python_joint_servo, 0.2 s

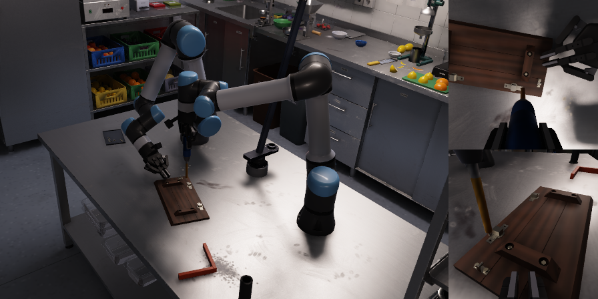R joints -13 14 141 121 39 50, 397 -168 801, -15 84 -52, 98 18 0, 10. L joints 48 12 96 108 89 40, 334 -91 980, -1 -1 -100, -14 -99 1, 32. Camera 1267 1269 1892, -56 -67 -50, -79 62 5
right.servo_j([-0.233, 0.239, 2.462, 2.117, 0.673, 0.871])
right.gripper.move(0.010)
left.servo_j([0.841, 0.209, 1.672, 1.889, 1.558, 0.700])
left.gripper.move(0.032)

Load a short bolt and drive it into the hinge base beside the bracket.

right.servo_j([-0.232, 0.245, 2.471, 2.150, 0.674, 0.891])
left.servo_j([0.844, 0.206, 1.704, 1.915, 1.558, 0.702])
left.gripper.move(0.023)
